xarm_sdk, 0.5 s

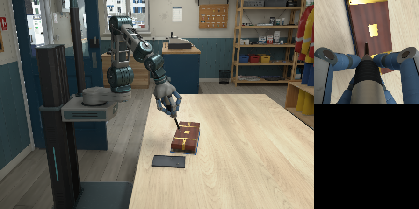R 492 -211 940, 32 6 -94, 40 -91 8, 23, tips 0 -26 155, 28 0 156, 0 16 156, -15 0 156. Base. Camera 430 -1495 1374, -1 95 -30, 100 1 -1
arm.set_servo_cartesian([491.5, -210.6, 940.4, 175.3, -18.7, 25.4])
arm.set_gripper_position(122)
arm.move_thumb(0.0, -25.9, 155.0)
arm.move_index(28.0, 0.0, 155.7)
arm.move_middle(0.0, 16.1, 155.9)
arm.move_ring(-14.5, 0.0, 156.0)
base.move(0.0, 0.0, 0.0)

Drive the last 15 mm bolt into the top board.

arm.set_servo_cartesian([539.0, -91.9, 948.8, 176.8, -3.3, 33.8])
arm.set_gripper_position(44)
arm.move_thumb(-1.0, 0.2, 141.0)
arm.move_index(-10.0, -9.0, 130.7)
arm.move_middle(-8.0, -12.9, 136.0)
arm.move_ring(22.5, -10.0, 127.0)
